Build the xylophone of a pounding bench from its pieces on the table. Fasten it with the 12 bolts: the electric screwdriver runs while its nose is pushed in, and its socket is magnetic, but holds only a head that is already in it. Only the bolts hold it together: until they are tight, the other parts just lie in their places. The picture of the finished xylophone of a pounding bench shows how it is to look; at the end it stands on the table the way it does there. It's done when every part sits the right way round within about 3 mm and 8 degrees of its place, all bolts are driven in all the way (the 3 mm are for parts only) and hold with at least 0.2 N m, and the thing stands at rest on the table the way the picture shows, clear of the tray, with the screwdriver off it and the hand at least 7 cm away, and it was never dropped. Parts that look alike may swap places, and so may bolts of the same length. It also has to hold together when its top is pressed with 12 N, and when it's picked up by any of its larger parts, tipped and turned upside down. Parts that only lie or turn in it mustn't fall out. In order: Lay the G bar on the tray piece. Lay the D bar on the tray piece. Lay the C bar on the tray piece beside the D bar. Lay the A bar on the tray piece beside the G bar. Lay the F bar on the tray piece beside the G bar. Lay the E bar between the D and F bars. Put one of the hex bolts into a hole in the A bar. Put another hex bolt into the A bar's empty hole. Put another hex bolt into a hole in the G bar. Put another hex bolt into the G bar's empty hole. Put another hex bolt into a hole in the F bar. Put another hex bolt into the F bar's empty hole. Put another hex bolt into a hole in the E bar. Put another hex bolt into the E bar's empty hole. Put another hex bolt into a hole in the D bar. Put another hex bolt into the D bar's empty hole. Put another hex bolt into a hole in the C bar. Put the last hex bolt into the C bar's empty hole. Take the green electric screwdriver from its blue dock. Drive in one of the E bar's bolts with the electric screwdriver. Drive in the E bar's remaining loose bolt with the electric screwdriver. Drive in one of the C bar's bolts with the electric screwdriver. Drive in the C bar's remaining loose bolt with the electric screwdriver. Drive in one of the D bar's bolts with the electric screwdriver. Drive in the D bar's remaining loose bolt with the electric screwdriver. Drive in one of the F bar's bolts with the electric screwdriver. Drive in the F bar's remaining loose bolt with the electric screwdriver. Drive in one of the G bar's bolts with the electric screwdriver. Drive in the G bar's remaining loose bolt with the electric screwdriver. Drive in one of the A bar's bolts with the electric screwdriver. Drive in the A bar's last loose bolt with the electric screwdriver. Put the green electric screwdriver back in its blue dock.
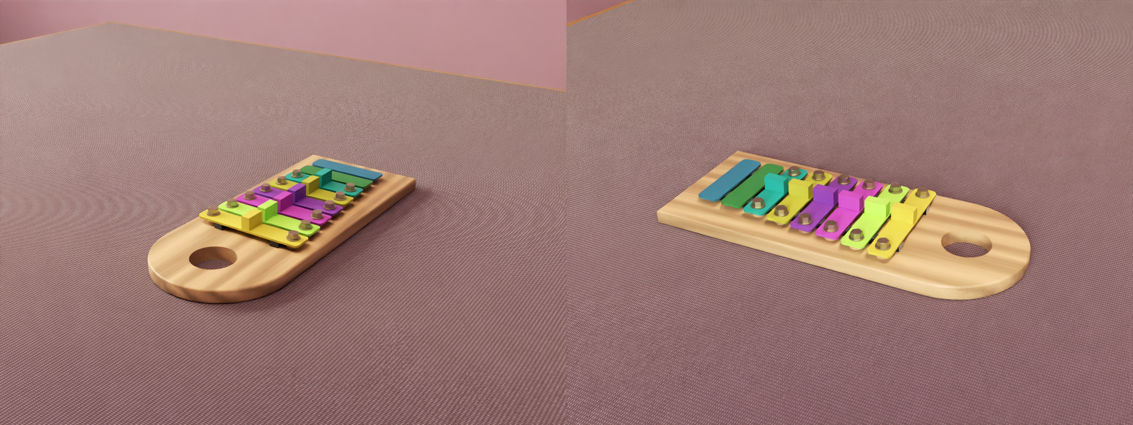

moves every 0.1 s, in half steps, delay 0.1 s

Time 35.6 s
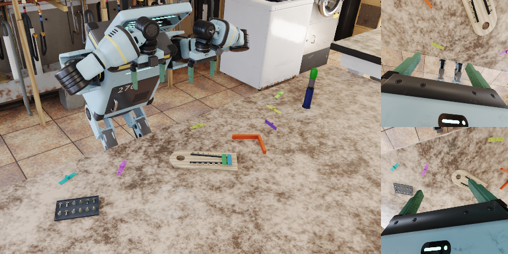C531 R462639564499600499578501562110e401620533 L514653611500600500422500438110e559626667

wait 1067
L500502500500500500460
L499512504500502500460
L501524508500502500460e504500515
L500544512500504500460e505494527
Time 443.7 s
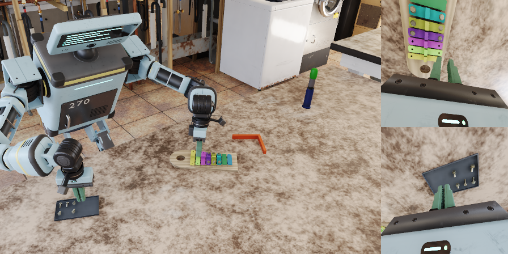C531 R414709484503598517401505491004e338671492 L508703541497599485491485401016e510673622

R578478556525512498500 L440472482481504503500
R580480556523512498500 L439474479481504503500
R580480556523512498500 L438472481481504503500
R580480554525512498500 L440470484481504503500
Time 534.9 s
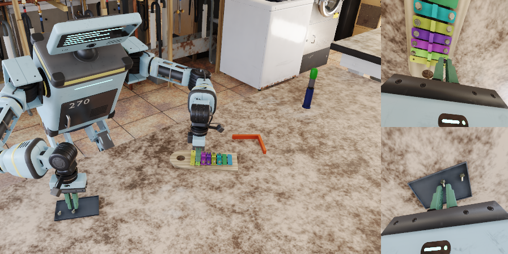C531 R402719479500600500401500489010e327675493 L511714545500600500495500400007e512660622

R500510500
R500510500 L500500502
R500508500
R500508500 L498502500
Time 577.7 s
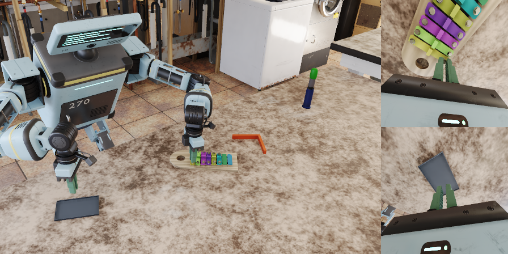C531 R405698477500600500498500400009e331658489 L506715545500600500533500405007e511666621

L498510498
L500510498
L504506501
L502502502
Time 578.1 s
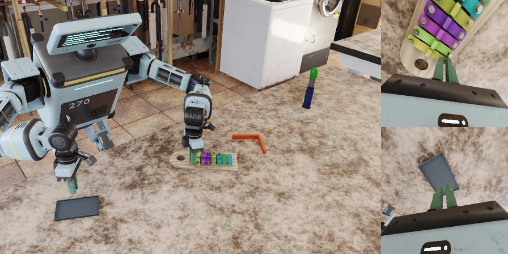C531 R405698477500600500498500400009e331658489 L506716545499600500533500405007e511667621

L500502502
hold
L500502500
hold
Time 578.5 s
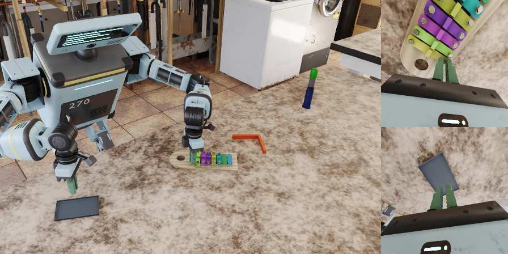C531 R405698477500600500498500400009e331658489 L506716545500600500533500405007e511667621

L500502500
hold
hold
Le473576491
hold
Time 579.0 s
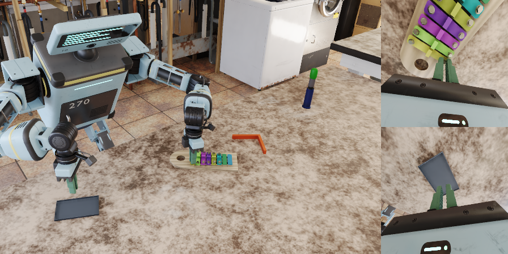C531 R405698477500600500498500400009e331658489 L506716545500600500533500405007e510671621

hold
hold
hold
hold
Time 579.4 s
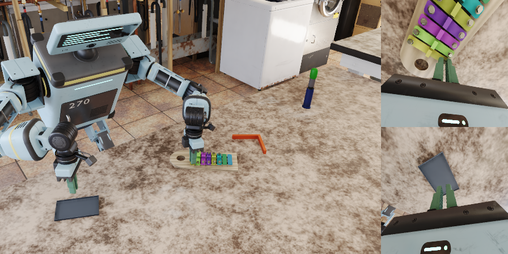C531 R405698477500600500498500400009e331658489 L506716545500600500533500406007e508676620

hold
hold
hold
hold
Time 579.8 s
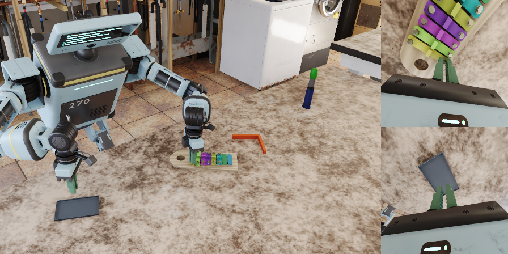C531 R405698477500600500498500400009e331658489 L506716545500600500533500406007e508676620

hold
hold
hold
hold
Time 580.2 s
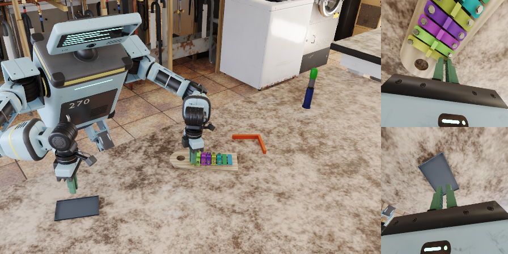C531 R405698477500600500498500400009e331658489 L506716545500600500533500406007e508676620

hold
hold
hold
hold
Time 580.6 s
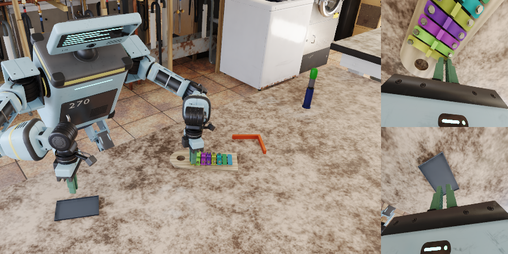C531 R405698477500600500498500400009e331658489 L506716545500600500533500406007e508676620

hold
hold
hold
hold
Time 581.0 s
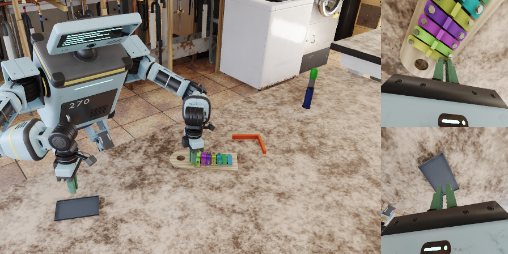C531 R405698477500600500498500400009e331658489 L506716545500600500533500406007e508676620

hold
hold
hold
hold
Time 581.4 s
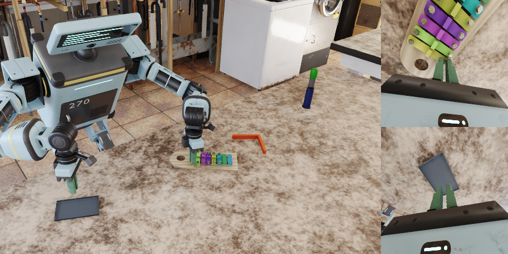C531 R405698477500600500498500400009e331658489 L506716545500600500533500406007e508676620

hold
hold
hold
hold
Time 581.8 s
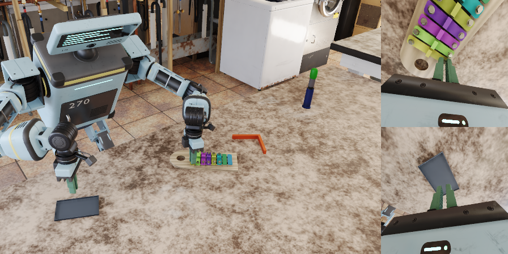C531 R405698477500600500498500400009e331658489 L506716545500600500533500406007e508676620

hold
hold
hold
hold
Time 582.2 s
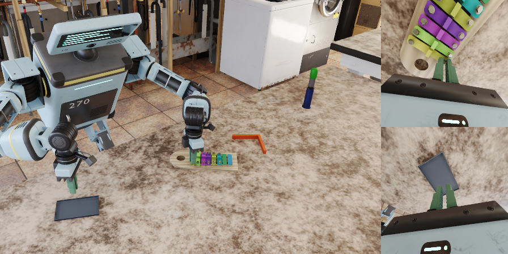C531 R405698477500600500498500400009e331658489 L506716545500600500533500406007e508676620

hold
hold
hold
hold
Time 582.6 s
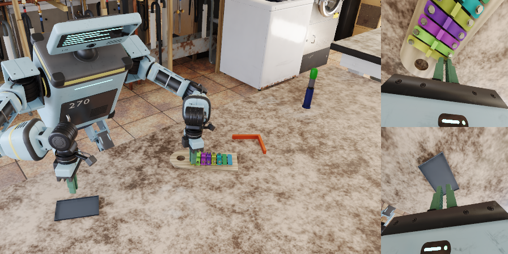C531 R405698477500600500498500400009e331658489 L506716545500600500533500406007e508676620

hold
hold
hold
hold
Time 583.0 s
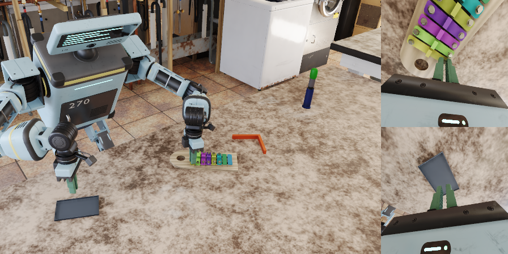C531 R405698477500600500498500400009e331658489 L506716545500600500533500406007e508676620

hold
hold
hold
hold
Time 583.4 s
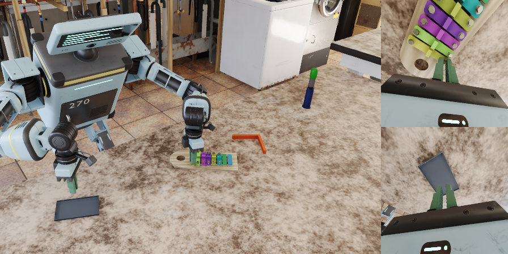C531 R405698477500600500498500400009e331658489 L506716545500600500533500406007e508676620

hold
hold
hold
hold
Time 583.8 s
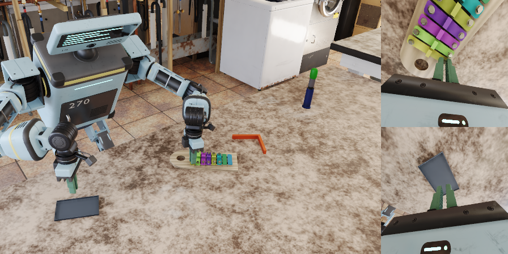C531 R405698477500600500498500400009e331658489 L506716545500600500533500406007e508676620

hold
hold
hold
hold
hold
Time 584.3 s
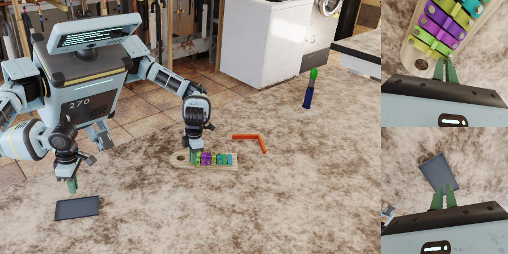C531 R405698477500600500498500400009e331658489 L506716545500600500533500406007e508676620

hold
hold
hold
hold
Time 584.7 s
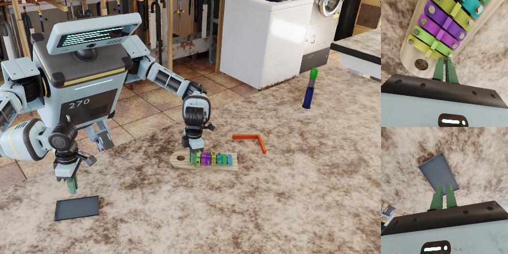C531 R405698477500600500498500400009e331658489 L506716545500600500533500406007e508676620

hold
hold
hold
hold
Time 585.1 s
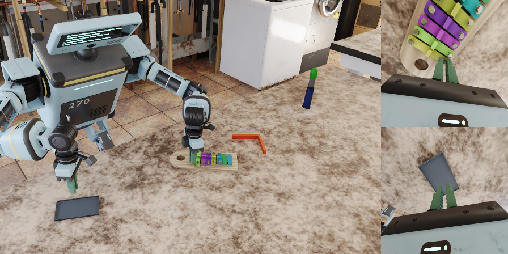C531 R405698477500600500498500400009e331658489 L506716545500600500533500406007e508676620

hold
hold
L500502500500500500515
L500502500500500500509
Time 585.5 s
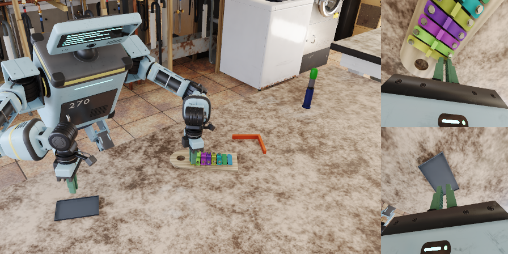C531 R405698477500600500498500400009e331658489 L506716545500600500533500406007e508676620

hold
hold
hold
L500494500
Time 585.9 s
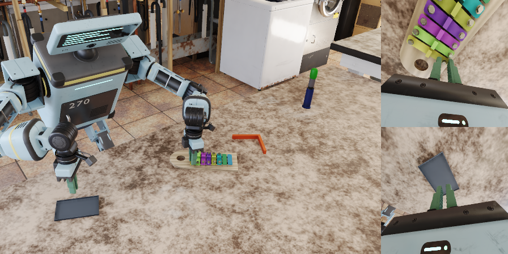C531 R405698477500600500498500400009e331658489 L506717545500600500533500406016e508677620

L500488500
L500480500e504484499
L498470500e510470500
L500466500
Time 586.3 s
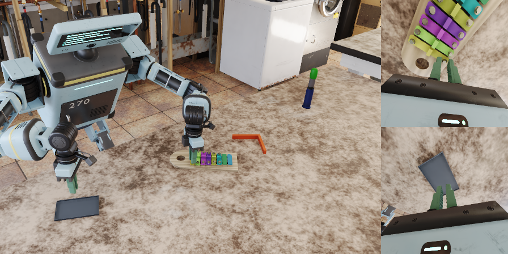C531 R405698477500600500498500400009e331658489 L506713545500600500533500406016e509673620

L502466502e508472499
L502470500e508468501
L500476500
L500488500
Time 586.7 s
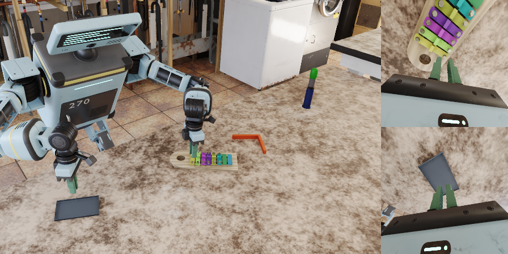C531 R405698477500600500498500400009e331658489 L506706545500600500533500406016e510667620

hold
hold
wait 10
B500501500
B500503500
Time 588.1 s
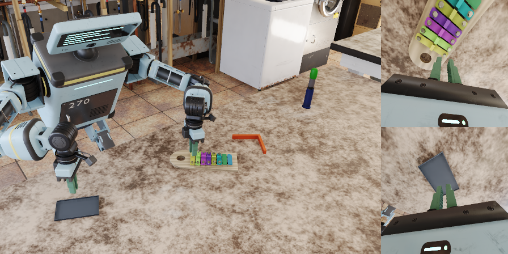C531 R405698477500600500498500400009e331658489 L506705545500600500533500406016e510667620

B500506500
B500509500
B500513500
B500516500
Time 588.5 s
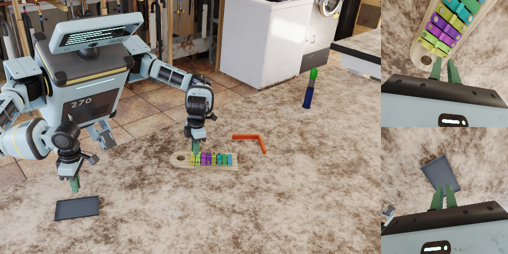C531 R408698480500600500498500400009e334658492 L509705547500600500533500406016e513667622

B500518500
B500520500
B500523500
B500526500
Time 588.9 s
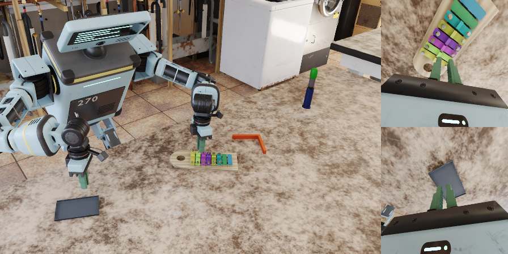C531 R415698485500600500498500400009e341658497 L516705552500600500533500406016e520667628

B500527500
B500529500
B500532501
B500534501
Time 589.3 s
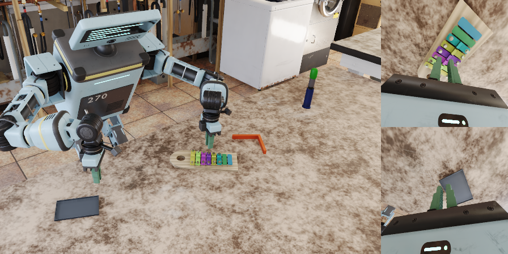C531 R425698493500600500498500400009e351658505 L526705560500600500533500406016e530667636

B500535500
B500536500
B500537500
B500538500
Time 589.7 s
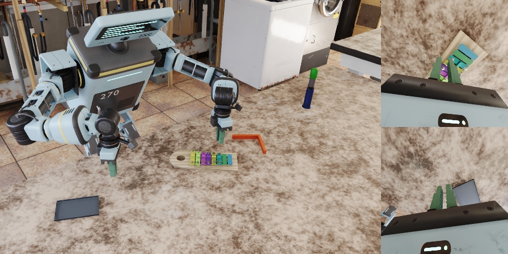C531 R437698503500600500498500400009e363658515 L538705570500600500533500406016e542667645

B500540500
B500540500
B500540500
B500540500
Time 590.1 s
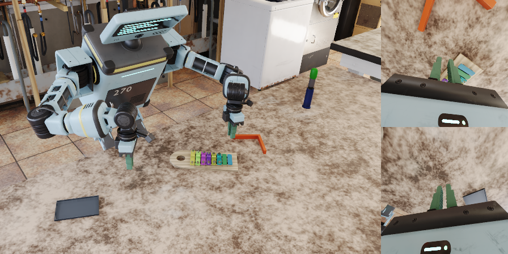C531 R451698513500600500498500400009e376658525 L552705581500600500533500406016e556667656

B500540501
B500539501
B500539500
B500538500
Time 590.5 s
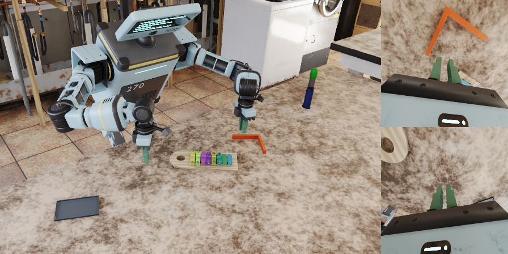C531 R465698524500600500498500400009e390658536 L565705592500600500533500406016e569667667

B500537500
B500535500
B500534500
B500533500
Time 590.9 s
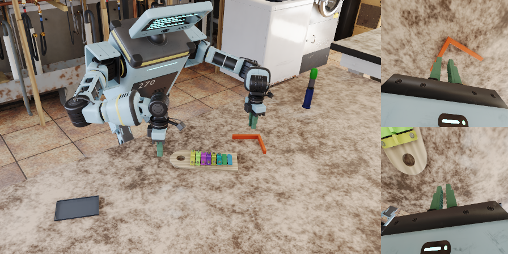C531 R477698534500600500498500400009e402658545 L577705601500600500533500406016e581667677

B500531500
B500529500
B500526500
B500524500
